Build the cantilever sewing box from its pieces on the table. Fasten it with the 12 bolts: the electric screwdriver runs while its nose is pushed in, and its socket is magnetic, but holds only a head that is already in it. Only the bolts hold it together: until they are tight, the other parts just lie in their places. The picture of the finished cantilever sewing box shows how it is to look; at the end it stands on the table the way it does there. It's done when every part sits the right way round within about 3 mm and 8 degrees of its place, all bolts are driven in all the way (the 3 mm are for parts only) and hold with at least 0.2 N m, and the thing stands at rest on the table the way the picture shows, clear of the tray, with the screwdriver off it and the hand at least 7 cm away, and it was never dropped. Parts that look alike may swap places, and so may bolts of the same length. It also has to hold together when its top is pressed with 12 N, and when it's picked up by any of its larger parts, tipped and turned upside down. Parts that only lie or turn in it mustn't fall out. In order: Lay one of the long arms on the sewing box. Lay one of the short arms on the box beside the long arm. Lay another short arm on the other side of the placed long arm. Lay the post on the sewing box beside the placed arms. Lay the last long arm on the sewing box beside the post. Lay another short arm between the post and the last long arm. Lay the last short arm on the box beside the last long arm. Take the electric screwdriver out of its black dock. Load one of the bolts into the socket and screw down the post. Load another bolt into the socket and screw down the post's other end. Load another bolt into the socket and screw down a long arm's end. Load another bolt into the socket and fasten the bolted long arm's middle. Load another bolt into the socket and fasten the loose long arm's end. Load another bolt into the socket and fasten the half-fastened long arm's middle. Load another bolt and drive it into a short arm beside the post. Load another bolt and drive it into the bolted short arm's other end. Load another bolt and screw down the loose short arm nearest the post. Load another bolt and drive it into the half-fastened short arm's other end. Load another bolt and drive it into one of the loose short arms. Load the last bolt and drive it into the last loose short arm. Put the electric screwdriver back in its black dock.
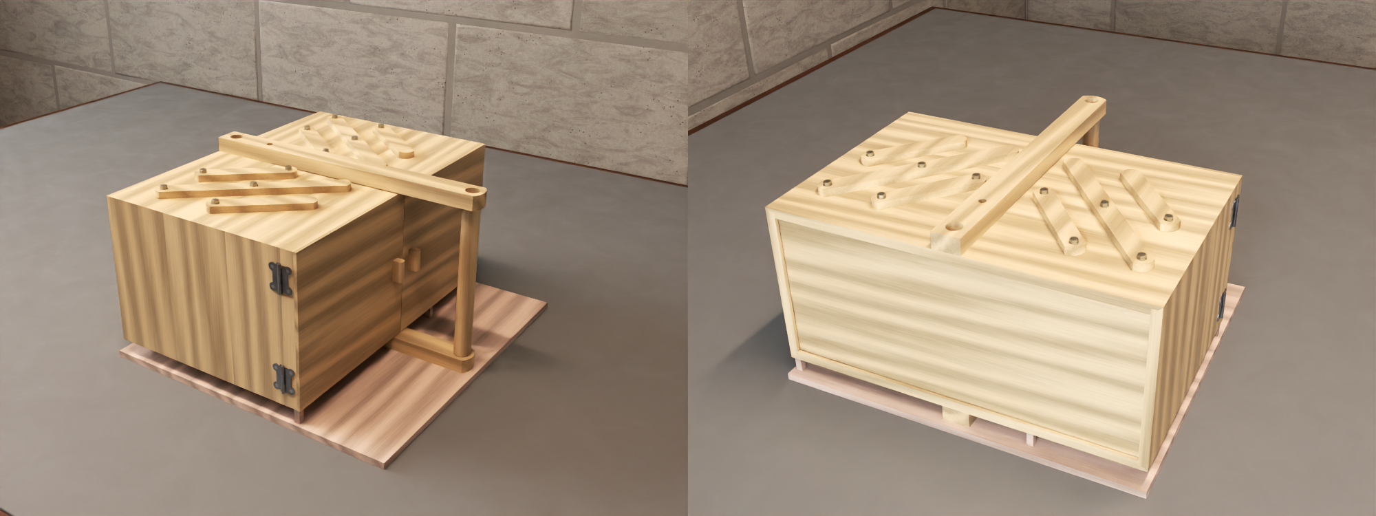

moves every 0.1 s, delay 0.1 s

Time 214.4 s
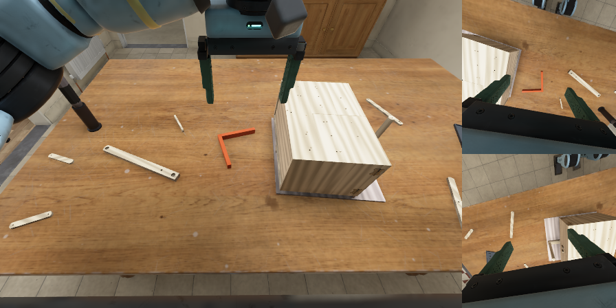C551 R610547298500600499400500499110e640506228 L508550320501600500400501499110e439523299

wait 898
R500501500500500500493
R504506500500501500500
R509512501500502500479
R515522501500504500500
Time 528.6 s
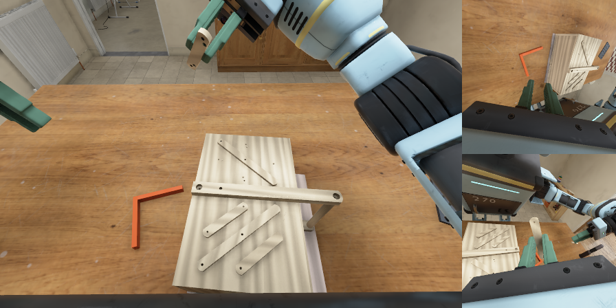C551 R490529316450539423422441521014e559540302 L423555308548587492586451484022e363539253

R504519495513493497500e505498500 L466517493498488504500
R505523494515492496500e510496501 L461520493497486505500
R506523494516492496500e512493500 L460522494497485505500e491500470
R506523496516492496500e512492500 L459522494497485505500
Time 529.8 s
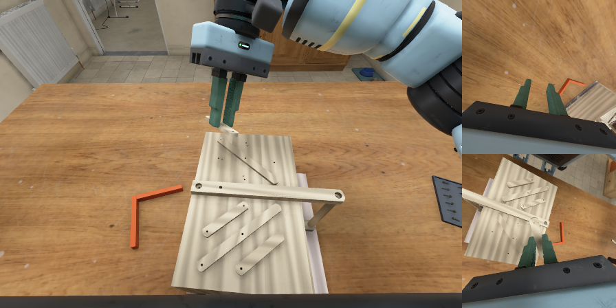C551 R497556310483588456417463458014e572530301 L373580298528596505584473547032e355539221

R504522498515491496500 L456523491497484506500
R504521498516492496500e507497499 L457523490497484506503
R505521498516492496500 L458523491497484506500e500499494
R505521498516492496500 L458523491497484506495
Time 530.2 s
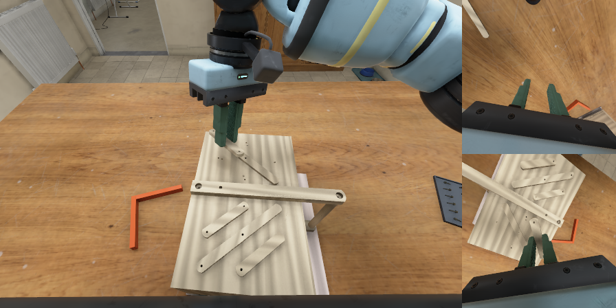C551 R499564308493597476422480441014e575528300 L354589293519598506572482567035e355537215

R504520498515492497500 L456523490497484506500
R504524498512493497500 L457525490496485505500
R503521499509495498500 L458522492497485505505
R502518499505498498500 L458522492497484506500
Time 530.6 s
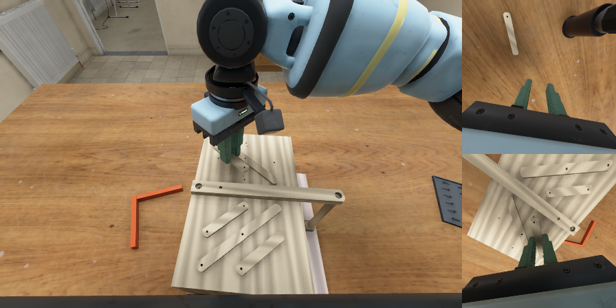C551 R500573308499600495428495431014e577529300 L338599290511599504558490581030e355537216

R501514499502499499500 L458522491497485506500
R500509500 L461522491497486506500
R500505501 L465521492497487505500
L476520495498491504500
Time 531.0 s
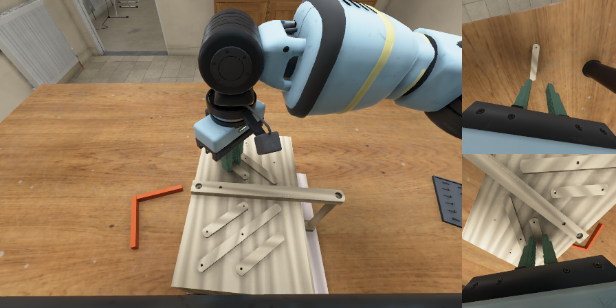C551 R501580308500600499430500429014e577532300 L318609285502600501536499593030e355540220

L486519497499495502500
L494514498e501500506
L499510499500499501500
L500505500
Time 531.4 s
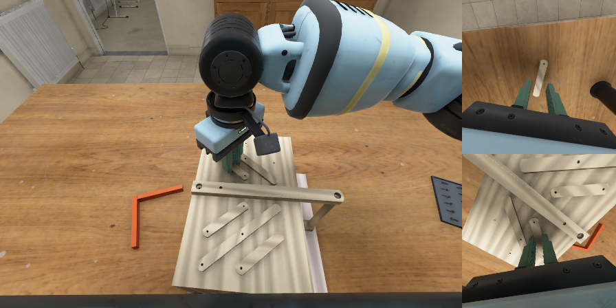C551 R501581308500600499430500429014e577533301 L313617285500600500530501596030e355544224

hold
hold
hold
hold
R500500500 L500500500
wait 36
R500501499
R500503499
